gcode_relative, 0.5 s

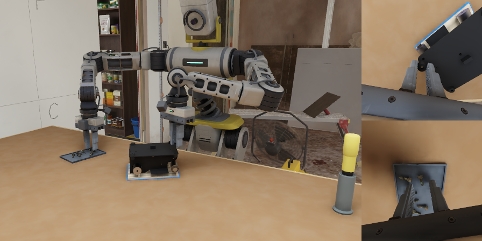R 433 -295 32, 0 0 -100, -3 100 0, 28. L 454 111 119, -2 -4 -100, -25 -97 4, 16. Base. Camera 1280 602 418, -84 -48 -23, -50 87 0

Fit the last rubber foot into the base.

T2 G91 G1 X0.5 Y-4.3 Z-18.5 A0.3 B0.1 C-0.5 S11.5
